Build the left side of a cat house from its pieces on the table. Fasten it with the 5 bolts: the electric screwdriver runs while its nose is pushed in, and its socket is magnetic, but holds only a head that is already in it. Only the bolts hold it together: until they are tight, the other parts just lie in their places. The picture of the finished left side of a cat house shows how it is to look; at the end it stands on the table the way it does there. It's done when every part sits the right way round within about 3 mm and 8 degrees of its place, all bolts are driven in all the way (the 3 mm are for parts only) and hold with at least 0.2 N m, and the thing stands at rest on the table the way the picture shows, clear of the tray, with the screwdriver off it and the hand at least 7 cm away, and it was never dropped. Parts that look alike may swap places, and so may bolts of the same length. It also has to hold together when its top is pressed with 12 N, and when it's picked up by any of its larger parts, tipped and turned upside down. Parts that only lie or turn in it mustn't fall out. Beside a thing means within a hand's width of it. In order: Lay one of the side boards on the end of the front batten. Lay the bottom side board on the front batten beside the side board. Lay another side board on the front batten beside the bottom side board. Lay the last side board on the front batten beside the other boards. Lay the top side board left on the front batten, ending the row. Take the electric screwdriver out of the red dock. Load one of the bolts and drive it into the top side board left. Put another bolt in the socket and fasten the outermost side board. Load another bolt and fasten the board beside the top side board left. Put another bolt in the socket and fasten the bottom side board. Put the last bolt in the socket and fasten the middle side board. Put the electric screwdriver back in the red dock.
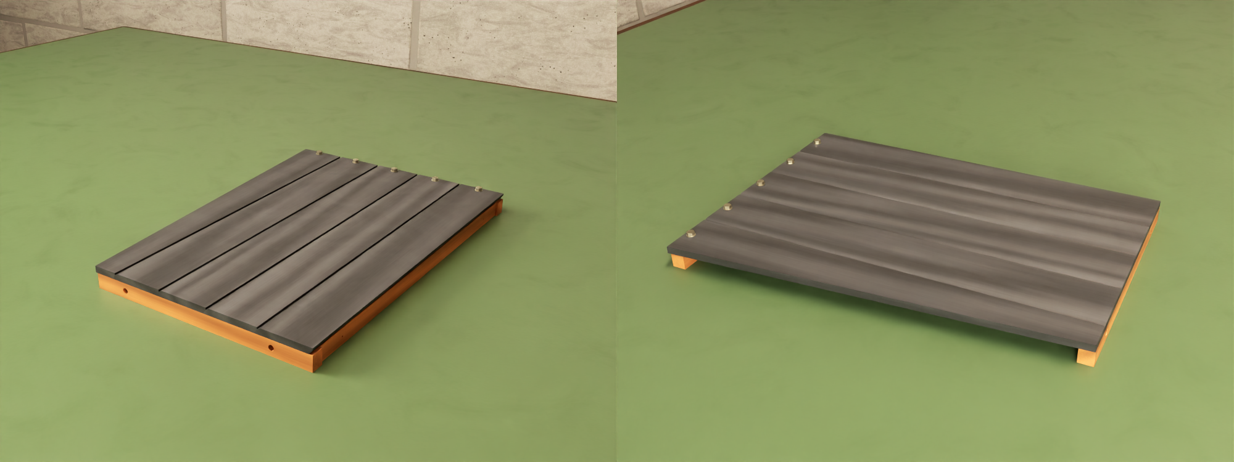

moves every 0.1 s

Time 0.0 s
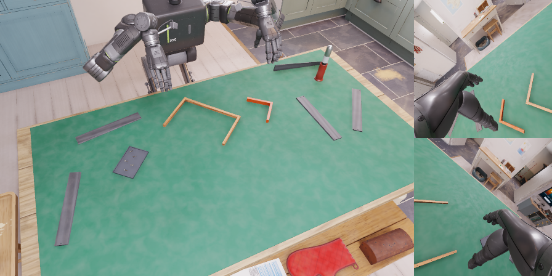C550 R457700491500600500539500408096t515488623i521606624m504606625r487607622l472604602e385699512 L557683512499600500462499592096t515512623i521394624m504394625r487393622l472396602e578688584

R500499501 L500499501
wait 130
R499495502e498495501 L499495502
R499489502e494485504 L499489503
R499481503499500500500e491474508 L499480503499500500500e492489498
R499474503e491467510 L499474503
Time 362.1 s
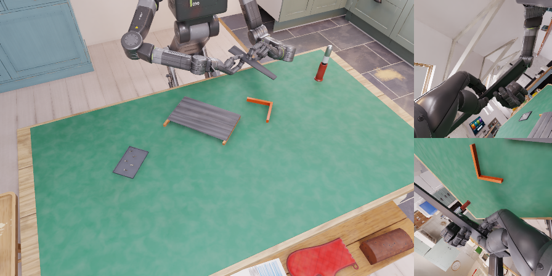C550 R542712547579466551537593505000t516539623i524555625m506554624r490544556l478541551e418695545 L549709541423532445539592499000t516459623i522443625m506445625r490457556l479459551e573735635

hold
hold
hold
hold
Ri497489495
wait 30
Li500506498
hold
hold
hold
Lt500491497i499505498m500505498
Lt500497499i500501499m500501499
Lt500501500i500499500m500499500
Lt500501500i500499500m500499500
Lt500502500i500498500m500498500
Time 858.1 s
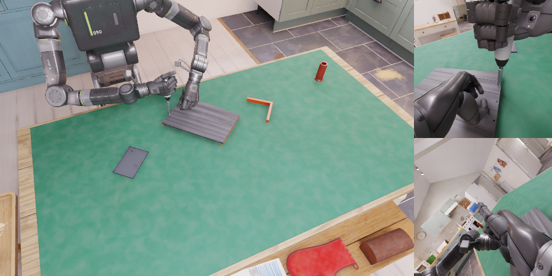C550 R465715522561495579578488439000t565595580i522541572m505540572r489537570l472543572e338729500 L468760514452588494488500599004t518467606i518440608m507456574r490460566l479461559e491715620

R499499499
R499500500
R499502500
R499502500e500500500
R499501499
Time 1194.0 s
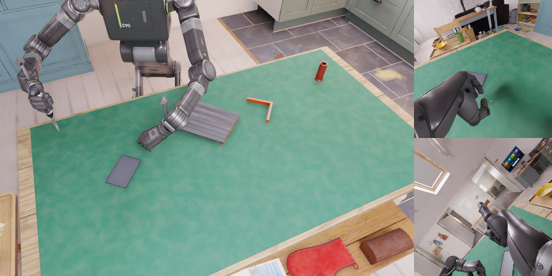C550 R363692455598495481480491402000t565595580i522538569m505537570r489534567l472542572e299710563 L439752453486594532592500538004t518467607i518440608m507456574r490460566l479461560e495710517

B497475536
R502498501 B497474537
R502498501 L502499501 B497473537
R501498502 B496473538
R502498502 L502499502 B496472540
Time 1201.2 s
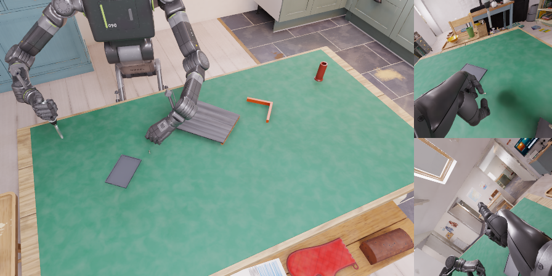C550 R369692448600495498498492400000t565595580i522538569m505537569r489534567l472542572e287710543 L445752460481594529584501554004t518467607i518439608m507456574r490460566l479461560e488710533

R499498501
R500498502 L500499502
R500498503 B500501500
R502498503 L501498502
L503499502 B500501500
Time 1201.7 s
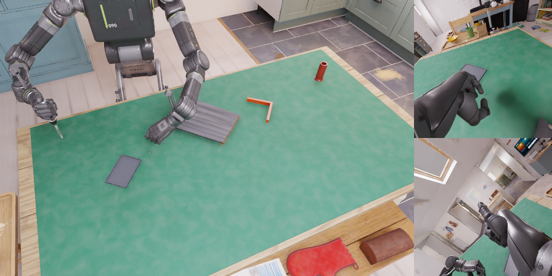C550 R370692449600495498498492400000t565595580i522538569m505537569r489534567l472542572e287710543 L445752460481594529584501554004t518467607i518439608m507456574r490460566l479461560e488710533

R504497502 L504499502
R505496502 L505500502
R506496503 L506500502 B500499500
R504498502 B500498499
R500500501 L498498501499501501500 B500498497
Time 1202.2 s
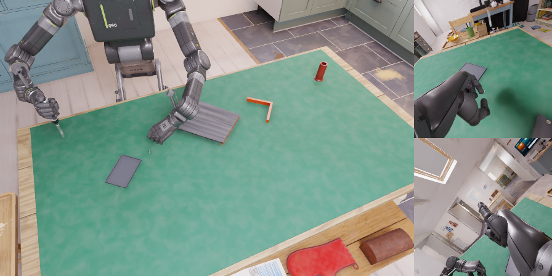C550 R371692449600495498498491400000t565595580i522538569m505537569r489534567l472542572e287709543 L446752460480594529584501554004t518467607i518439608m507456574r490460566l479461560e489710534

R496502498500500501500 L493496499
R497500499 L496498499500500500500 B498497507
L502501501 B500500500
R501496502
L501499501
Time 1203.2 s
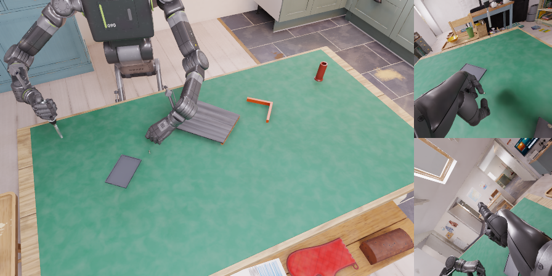C550 R369692449600495498498492400000t565595580i522538569m505537569r489534567l472542572e286709543 L445752460480594529584501554004t518467607i518439608m507456574r490460566l479461560e488710534

hold
hold
hold
hold
hold
hold
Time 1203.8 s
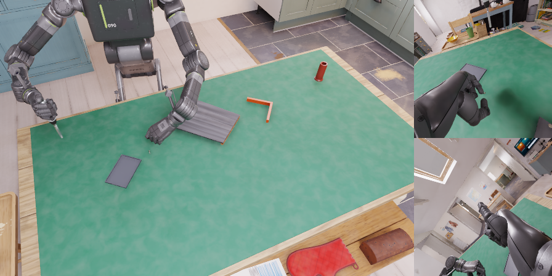C550 R369692449600495498498492400000t565595580i522538569m505537569r489534567l472542572e286709543 L445752460480594529584501554004t518467607i518439608m507456574r490460566l479461560e488710534

hold
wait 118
R503499503500500499500 L500499500
R508500509500499496500 L496500494500499500500
R517501517500498493500 L492503487500498499500
R529503527500496488500 L488510479500497499500
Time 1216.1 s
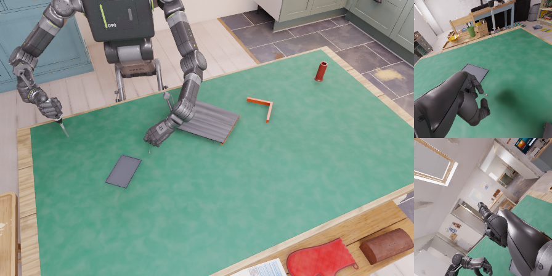C550 R374692453599488500499492400000t565595580i522538569m505537569r489534567l472542572e289713545 L443753456480594529583500555004t518467607i518439608m507456574r490460566l479461560e485709531

R537506534500495484500 L487518476500497499500
R541508538501494481500 L489524480499497499500
R543507538501494481500 L494524488
R545507539501495481500 L498521495
R547507541501495480500 L500515498
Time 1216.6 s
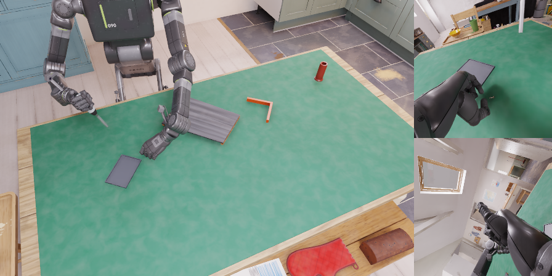C550 R394695471590456508505493400000t565595580i522538569m505537569r489534567l472542572e311735557 L438765449480594528582500558004t518467607i518439608m507456574r490460566l479461560e473703523

R545508541501494480500 L501509501500499500500
R544508541500494480500 L500505501
R542507539500494481500
R540506536501495483500
R532504528500496487500e538501521
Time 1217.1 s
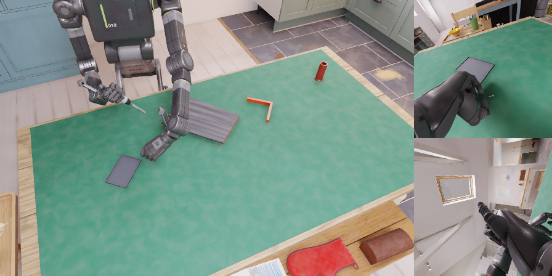C550 R414698490570430515512491401000t565595580i522538569m505537569r489534567l472542572e345745576 L439767449480594528581500559004t518467607i518439608m507456574r490460566l479461560e471702522

R521502519500497491500e519499510
R510501510t496502500
Rt494503499
hold
Rt496502499
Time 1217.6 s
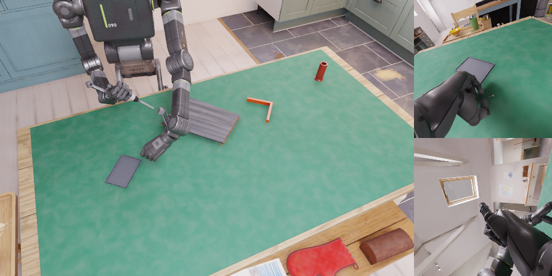C550 R418699493565426516513490401000t560598579i522538569m505537569r489534567l472542572e350745579 L439767449480594528581500559004t518467607i518439608m507456574r490460566l479461560e471702522

hold
R500498501t498501500
Rt499500500
Rt502499501
R500498501500500499500t505498501
Rt505497501
Rt503498500
R499499501
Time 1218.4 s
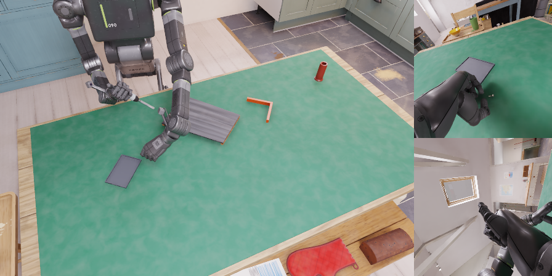C550 R418698493565425516513490401000t564596579i522538569m505537569r489534567l472542572e351745579 L439767449480594528581500559004t518467607i518439608m507456574r490460566l479461560e471702522

Rt499501500
Rt495503499
Rt493503499
hold
hold
Rt499501500
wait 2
Rt501500500
Rt503498501
Rt506497501
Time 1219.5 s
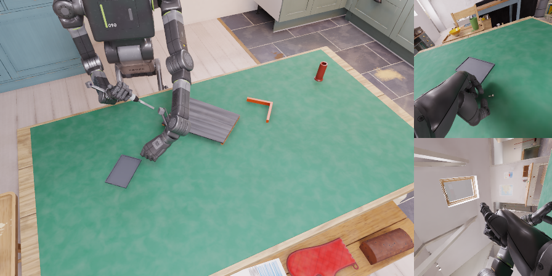C550 R418699493565426516513490401000t559598579i522538569m505537569r489534567l472542572e351745579 L439767449480594528581500559004t518467607i518439608m507456574r490460566l479461560e471702522

hold
hold
hold
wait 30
L498500503500499500500
L495501506499497500500
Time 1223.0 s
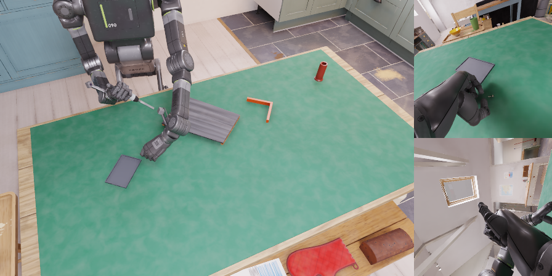C550 R418698493565426516513490401000t564596580i522538569m505537569r489534567l472542572e351745579 L438767449480594528580500559004t518467607i518439608m507456574r490460566l479461560e471702522

L494504508499496500500
L493506507500497500500
L495507505500498500500
L495507503500498500500
L498506502
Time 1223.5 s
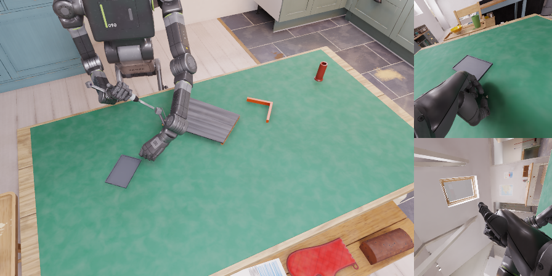C550 R418698493565426516513490401000t564596580i522538569m505537569r489534567l472542572e351745579 L436771452479594527577500563004t518467607i518439608m507456574r490460566l479461560e474709527

L499505501
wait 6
L499499501
L499500501
L499501501i500501500
Lt500497499i500503499m500500499r500500499l500500499
Lt501494498i501506498m500500497r500500497l500500497
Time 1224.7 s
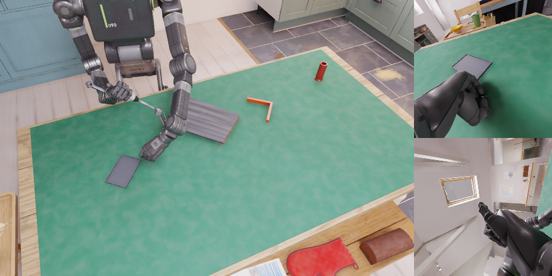C550 R418698493565426516513490401000t564596580i522538569m505537569r489534567l472542572e351745579 L436772452478594527577500563003t518466606i518440607m507456574r490460566l479461559e473710527

Lt500492497i501507497
Lt500494497m500500497r500500497l501500497
L500500501t500496498i500504498m500500497r500500497l501499498
Lt500497499m500500497r500500497l501499498
L499500501m500500497r500500497l500500498
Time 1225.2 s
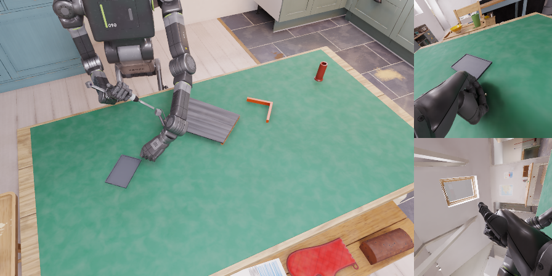C550 R418698493565426516513490401000t564596580i522538569m505537569r489534567l472542572e351745579 L435772452478594527577500563000t518460604i519446605m507456569r490460561l479460555e473710527

Lt501496499i501504499m500500497r500500497l500500498
Lm500500497l500500498
L499501501i501505499m500500497r500499498l500499498
Lt500495498m500500497r500499498
Lm500499498l500499499
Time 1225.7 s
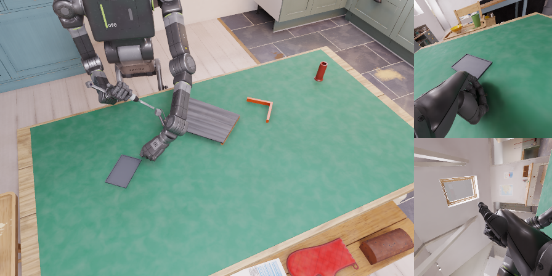C550 R418698493565426516513490401000t564596580i522538569m505537569r489534567l472542572e351745579 L435772452478594526577500563000t518460604i520447606m507456564r490459558l479459552e473710527

L500501502r499499499l500499499
Lt501494498i501505498
Lr500499499l500499499
Lr500498499
Li500506497
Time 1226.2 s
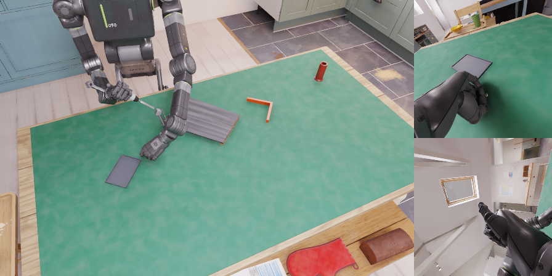C550 R418698493565426516513490401000t564596580i522538569m505537569r489534567l472542572e351745579 L436772452478594526577500563000t518459605i520447607m507455563r490458556l478458551e473710527

hold
Le490506501
L500501501t502490494i502509494l500501501
Lt502487492i503512492
L499499501
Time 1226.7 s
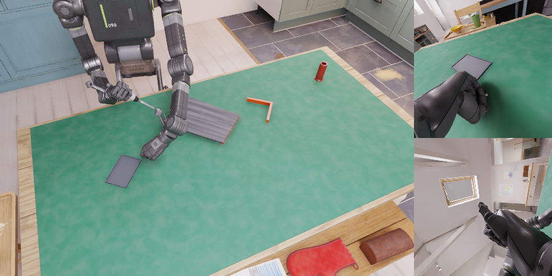C550 R418698493565426516513490401000t564596580i522538569m505537569r489534567l472542572e351745579 L435772452478594526577500563000t518459605i519447607m507455563r490457556l478459551e471711528

L500497502
L500495501l500499500
L500491500t502487492i503513492
L500491500
L500494501
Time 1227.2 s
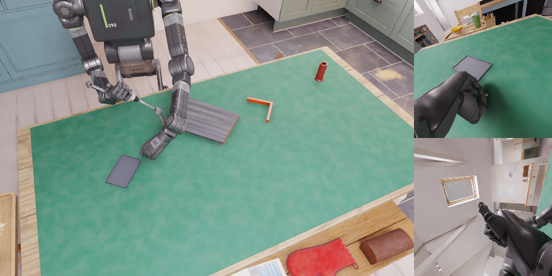C550 R418698493565426516513490401000t564596580i522538569m505537569r489534567l472542572e351745579 L436770452479594526577500563000t518459605i519447607m507455563r490457556l478458551e472712528

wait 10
Li503512491
hold
hold
hold
hold
hold
L500495501500499501500
L500490501501497502500
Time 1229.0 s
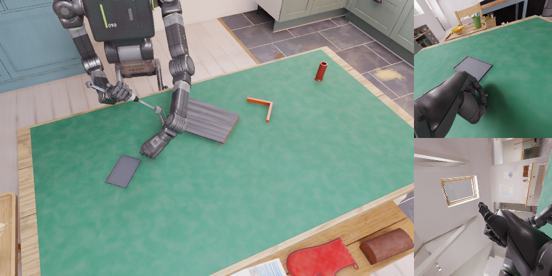C550 R418698493565426516513490401000t564596580i522538569m505537569r489534567l472542572e351745579 L435768452477594527577500564000t518459605i519447607m507455563r490457556l478458551e472712529

L502480505503493504500
L505473510505488507500
L509473521507482511500
L512478532509479514500
L515488542510478514500i503513491
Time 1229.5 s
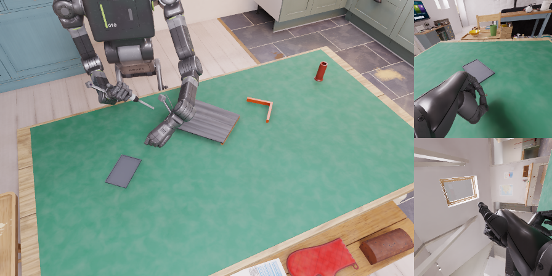C550 R418699493565426516513490401000t564596580i522538569m505537569r489534567l472542572e350745579 L439757461456585527557503582000t518459605i519447607m507455563r490457556l478458551e481722541

L517495546510479514500
L518501549509480513500
L518503551508480513500
L517504551508481513500
L516504549509481513500
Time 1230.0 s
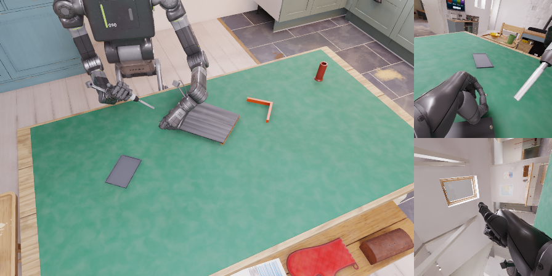C550 R418698494565426516513490401000t564596580i522538569m505537569r489534567l472542572e350745579 L448757484430569518524499597000t518459606i519447607m507455563r490457556l478458551e489736573

L511501541509481512500
L504499533508482511500
L497496520506486509500
L493495510504491507500
L494496503502496504500
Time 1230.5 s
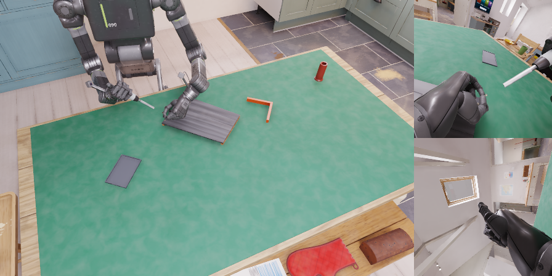C550 R418698494565426516513490401000t564596580i522538569m505537569r489534567l472542572e350745579 L448755496417556506501490600000t518459606i519447607m507455563r490457556l478458551e486739595

L497498500501499501500
L499500499501500500500
hold
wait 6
L500499500
hold
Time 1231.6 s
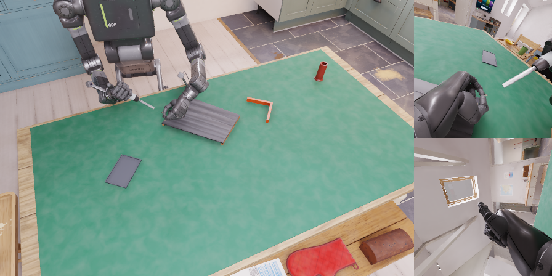C550 R418698494565426516513490401000t564596580i522538569m505537569r489534567l472542572e351745579 L448755496417555506500489599000t518459606i519447607m507455563r490457556l478458551e486739595

hold
hold
hold
hold
hold
Lt502487492
hold
hold
hold
hold
Li503513490
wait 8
L498499499498498500500
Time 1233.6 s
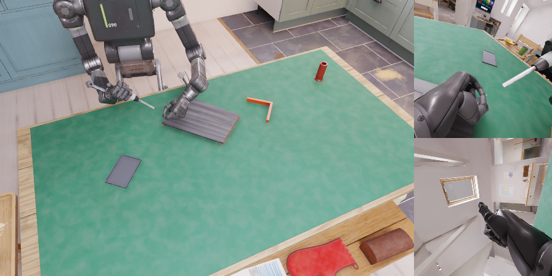C550 R418698494565426516513490401000t564596580i522538569m505537569r489534567l472542572e351745579 L448755496417555506500489599000t518459606i519447607m507455563r490457556l478458551e486739596

L495497500494494499500
L492495501489489498500
L490493501484483497500
L488492500480480497500
L487491500479478496500e461501539
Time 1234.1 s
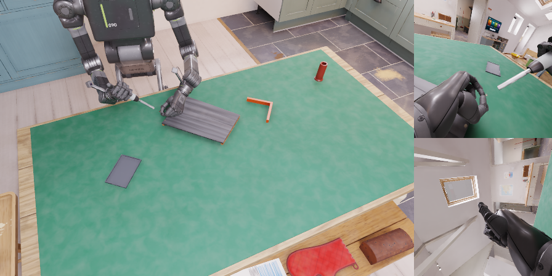C550 R418698494565426516513490401000t564596580i522538569m505537569r489534567l472542572e351745579 L445753495421556477479511597000t518459606i519447607m507455563r490457556l478458551e473741608

L488491499482481497500e473497532
L489492499488487498500e484497520
L492493498494493499500
hold
hold
